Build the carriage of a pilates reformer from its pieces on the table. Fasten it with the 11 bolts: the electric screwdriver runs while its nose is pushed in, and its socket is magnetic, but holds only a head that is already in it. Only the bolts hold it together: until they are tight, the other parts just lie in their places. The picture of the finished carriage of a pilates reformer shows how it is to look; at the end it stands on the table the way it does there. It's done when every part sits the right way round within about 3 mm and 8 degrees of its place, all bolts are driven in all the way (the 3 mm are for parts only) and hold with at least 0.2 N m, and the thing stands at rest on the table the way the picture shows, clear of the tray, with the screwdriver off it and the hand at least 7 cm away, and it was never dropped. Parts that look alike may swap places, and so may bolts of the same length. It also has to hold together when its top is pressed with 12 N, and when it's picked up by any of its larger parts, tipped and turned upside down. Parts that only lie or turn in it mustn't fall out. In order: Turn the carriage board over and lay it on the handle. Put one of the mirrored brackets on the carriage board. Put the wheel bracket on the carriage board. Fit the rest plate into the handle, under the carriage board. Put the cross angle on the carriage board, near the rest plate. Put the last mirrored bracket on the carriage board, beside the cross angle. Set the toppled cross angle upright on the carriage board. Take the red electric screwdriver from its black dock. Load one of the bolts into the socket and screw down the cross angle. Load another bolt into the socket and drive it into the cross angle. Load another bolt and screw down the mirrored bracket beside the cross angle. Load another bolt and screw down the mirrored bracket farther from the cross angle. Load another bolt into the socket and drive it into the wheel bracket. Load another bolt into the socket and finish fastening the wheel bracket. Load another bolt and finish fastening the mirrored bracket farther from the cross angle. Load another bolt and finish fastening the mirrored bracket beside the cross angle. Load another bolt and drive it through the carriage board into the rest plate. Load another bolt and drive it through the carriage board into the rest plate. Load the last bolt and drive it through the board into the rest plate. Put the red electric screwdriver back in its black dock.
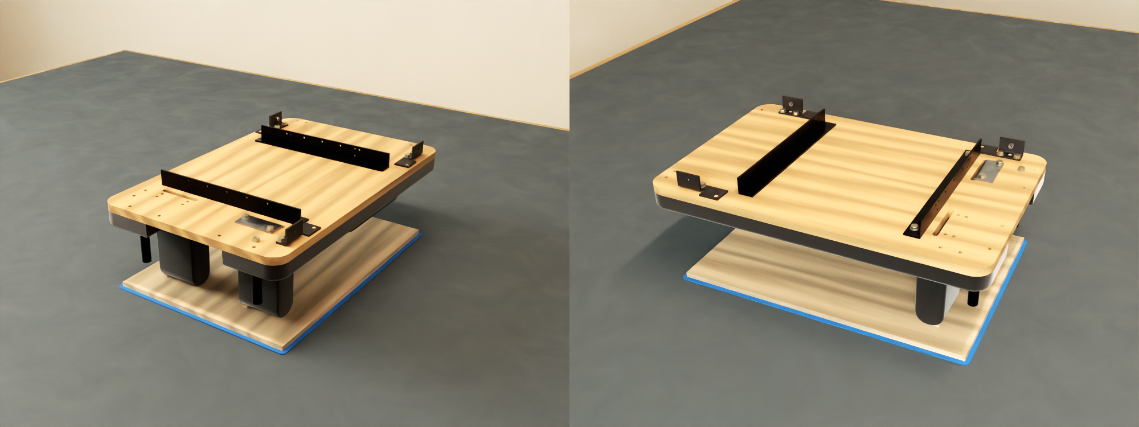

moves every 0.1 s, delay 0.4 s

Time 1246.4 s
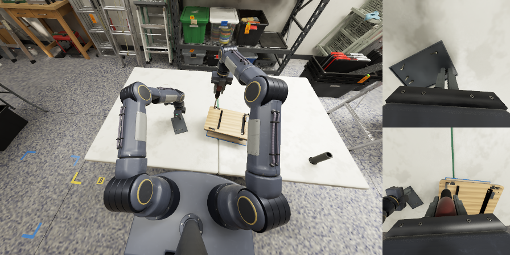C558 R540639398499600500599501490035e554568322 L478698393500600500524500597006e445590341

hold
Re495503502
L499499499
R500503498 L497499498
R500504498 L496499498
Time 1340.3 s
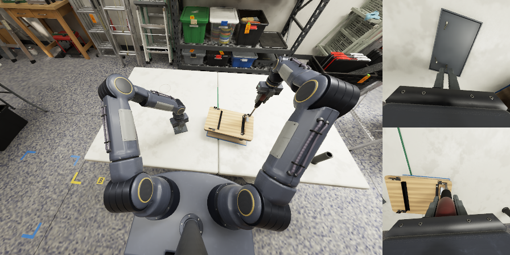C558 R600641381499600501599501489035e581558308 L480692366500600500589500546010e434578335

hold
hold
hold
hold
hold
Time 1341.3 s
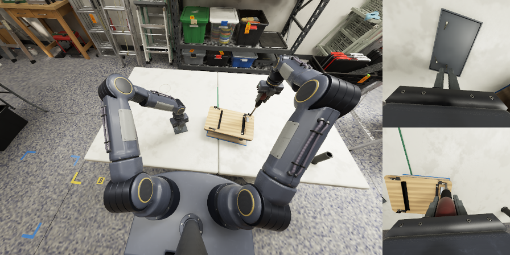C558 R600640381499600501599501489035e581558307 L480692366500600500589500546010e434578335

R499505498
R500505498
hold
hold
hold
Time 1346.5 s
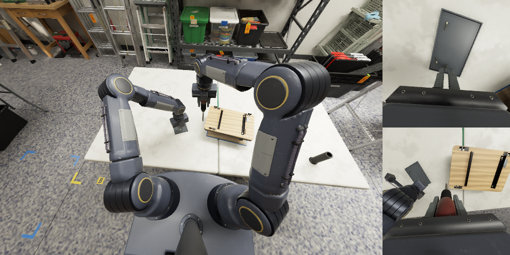C558 R513629364504600502599496489035e544542296 L480692366500600500589500546010e434578335

R500498499
hold
hold
hold
hold
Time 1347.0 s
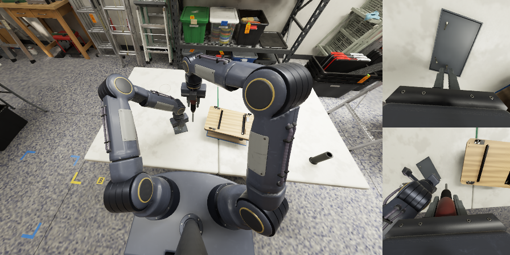C558 R501628362500600500599500489035e539544298 L480692366500600500589500546010e434578335

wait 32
L501500499500500500505
L501501499
L501503499
L500506500
L500507500500500500497
L500508499
L501507499
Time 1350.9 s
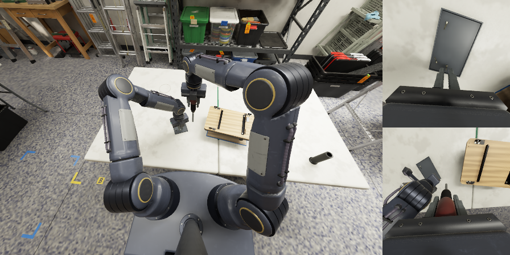C558 R501628362500600500599500489035e539544298 L480693366500600500589500546010e434578335

L501506499501501500507e498508503
L501504500
L500502499500500500500
hold
hold
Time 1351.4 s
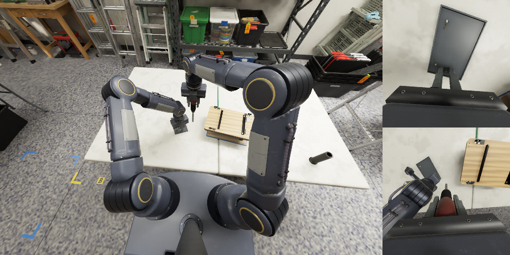C558 R501628362500600500599500489035e539544298 L480697366500600500589500547012e435581336

L501499499500500500488
hold
hold
hold
hold
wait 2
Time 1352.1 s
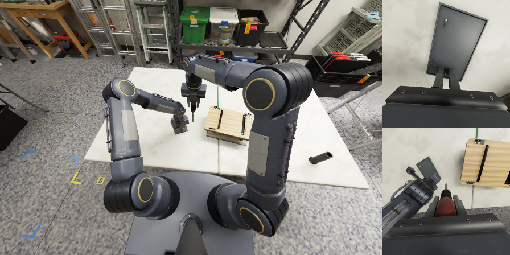C558 R501628362500600500599500489035e539544298 L480698366500600500589500546012e434583337

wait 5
L500499501
L500499502
L501499503
L501499504500500500514
L501499503500500500504
hold
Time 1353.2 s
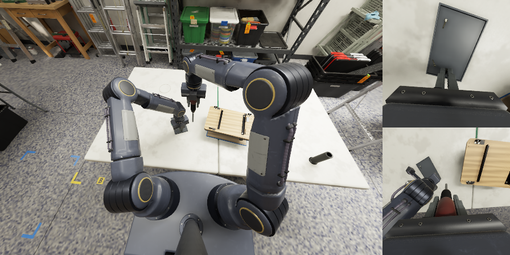C558 R501628362500600500599500489035e539544298 L480698366500600500589500546006e434583337

L501499498
L501499496
L501500496
L502500496
L502500496
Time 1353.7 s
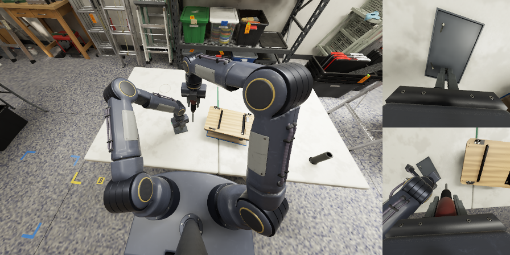C558 R501628362500600500599500489035e539544298 L480698368500600500589500546006e434583337

L501500497
hold
L500500499
L500500499500500500490
hold
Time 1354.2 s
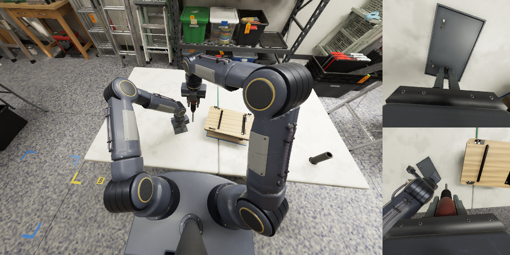C558 R501628362500600500599500489035e539544298 L481698367500600500589500546010e435583337

hold
hold
hold
hold
hold
hold
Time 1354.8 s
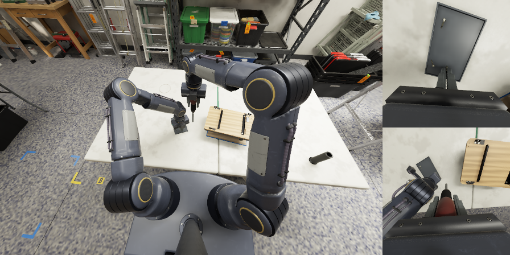C558 R501628362500600500599500489035e539544298 L481698366500600500589500546002e435583337

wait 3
L500499499
L500493499500498500500
L500485500499496500500
L502477500496490499500
L503475499493484498500
L505476496491477498500
L507478495489471498500
L508479494487467498500
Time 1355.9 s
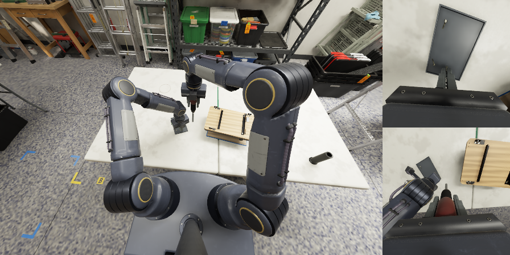C558 R501628362500600500599500489035e539544298 L481696366500600499587500548002e434581336

L507480494486467498500
L506483494485467498500
L506485494484468499500
L507486494483468500500
L508487494483468500500
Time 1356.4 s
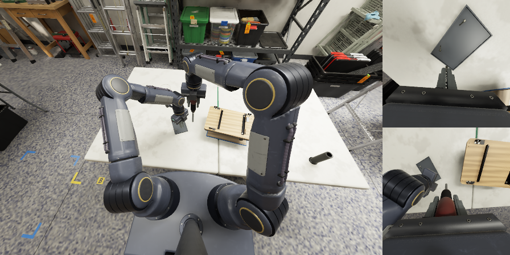C558 R501628362500600500599500489035e539544298 L483685365507599485563507577002e432578334

L508489495483468501500
L508489496482469501500
L508490496481470501500
L507492496480470502500
L507493497479471502500
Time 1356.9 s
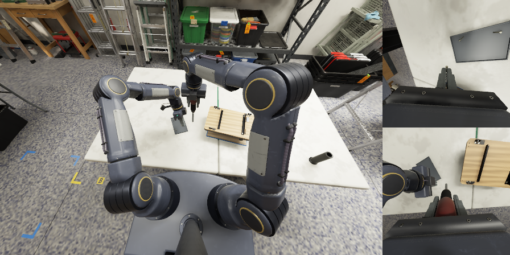C558 R501628362500600500599500489035e539544298 L486676363523591466509532594002e429578334

L507493497479471502500
L508492497478472502500
L508492497477473502500
L508492497476473502500
L507492497475474501500
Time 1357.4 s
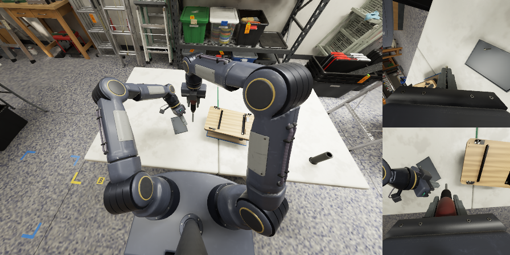C558 R501628362500600500599500489035e539544298 L491671361545577455456564563002e427581334

L507493497475475501500
L507495498474475501500
L508496498473476500500
L508498498473478500500
L507499499472478499500e488514500
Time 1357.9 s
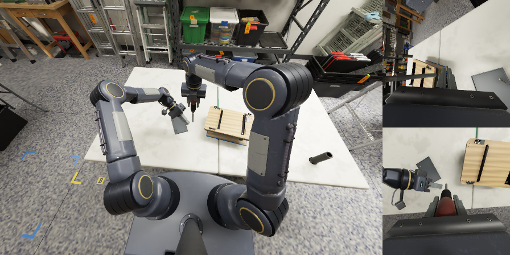C558 R501628362500600500599500489035e539544298 L494667360567558454435576503002e423584334

L507501499472479499500
L507503499471479498500
L507504500470480497500
L507505501471481496500
L507507501471482496500
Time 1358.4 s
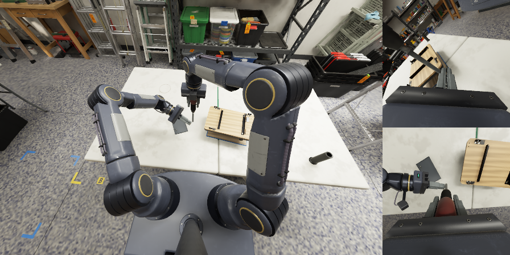C558 R501628362500600500599501489035e539543298 L498666359585537462447561441002e418589334

L505507501475485496500
L504507500480488497500
L503504500489493498500
L501501499496497499500
hold
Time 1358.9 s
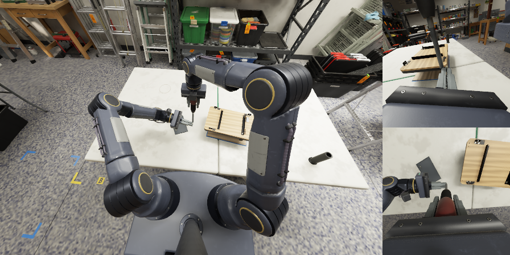C558 R501629362500600500599500489035e539544298 L502669360597516481478518404002e413599334

hold
L501499499
hold
hold
hold
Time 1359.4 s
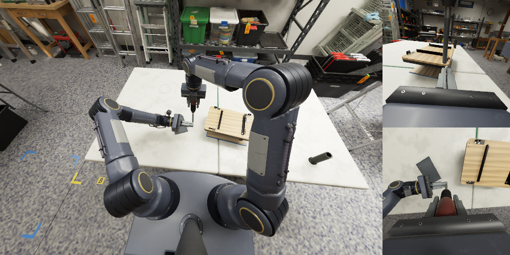C558 R501629362500600500599500489035e539544298 L502671360599510490490500401002e411603333

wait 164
L500499500
L499497503
L497495505
L498494503
L500493500
L501493499
L501493499
L501492499
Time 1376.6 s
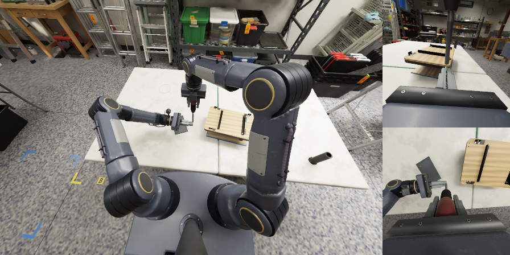C558 R501629362500600500599500489035e539544298 L501670362599510490490500401002e411602333

L502491499
hold
hold
L501496499
hold
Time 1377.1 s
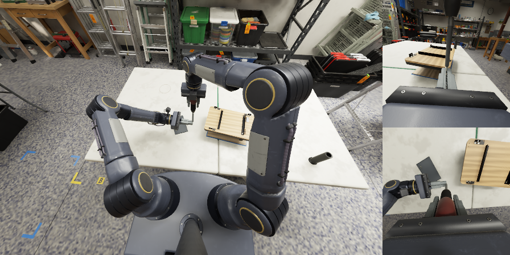C558 R501628362499600500599501489035e539544298 L501668362599511490490500400002e411599333

L501498499
hold
L501499499500500499500
hold
hold
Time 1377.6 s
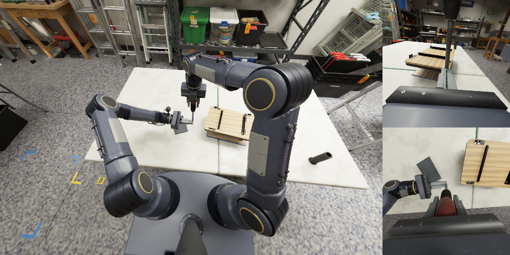C558 R501628362499600500599501489035e539544298 L502667362599511490490500401002e411598333

hold
hold
hold
hold
hold
L501498499500500499515
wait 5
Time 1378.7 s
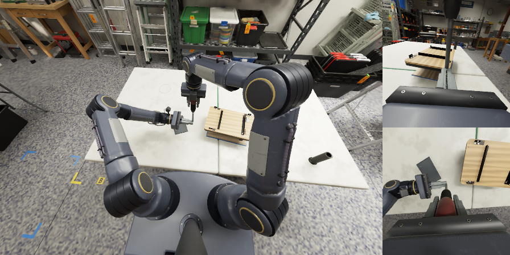C558 R501628362499600500599501489035e539544298 L502667362599510490490500401002e411599333

R501498499 L498500499500500501500
R504498499 L492500500
R509498500 L486500500502501504500
R520499501 L483505500504503509503
R531498502 L482510500506506515500
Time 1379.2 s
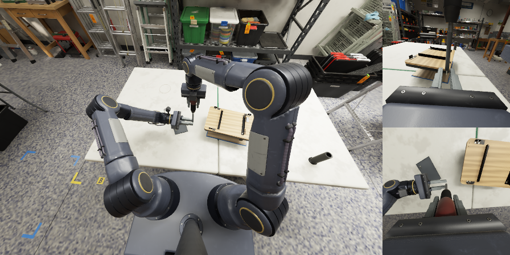C558 R501629362500600500599500489035e539544298 L502666362599510490490500401017e411599333

R542497503 L483515501509508522500
R547495504 L484519500512510527497
R551496504 L484521500513511530500
R551496503 L483521501513511531500
R550497502 L482520502513511530500
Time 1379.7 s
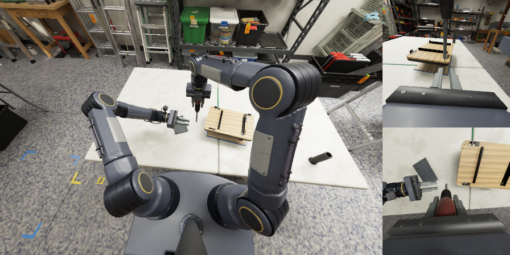C558 R507629363500600500599500489035e544543298 L496668363597519488487502401017e411593332

R549497502 L481519503513511530500
R548498502 L481519503513511531500
R549499502 L481518503513511531500
R548498502 L481516502513511530500
R548498503 L480515502512510528500
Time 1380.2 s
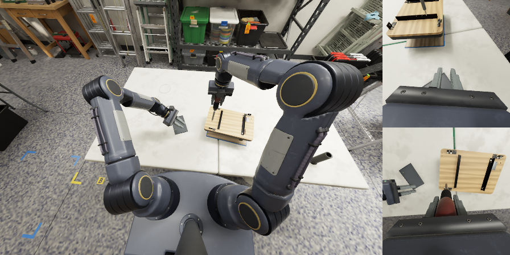C558 R535628365499600500599501489035e556541295 L485680364568571481462512408020e426575332

R548498503 L483513501510508524500
R548499503 L487510501508506519503
R549499502 L493505500505504511500
R547501501
R540503502 L499500498500500501495
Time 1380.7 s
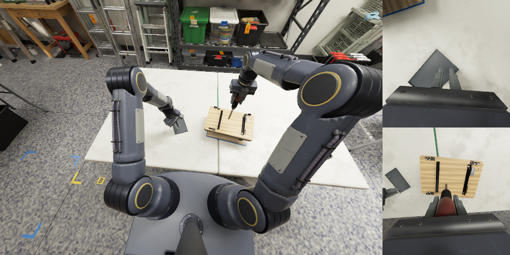C558 R561628367499600500599501489035e566541293 L474689366518598493440505420014e452565330

R531506503
R520508503 L499500499
R511508501 L499500499500500500506
R503504500
R501500499
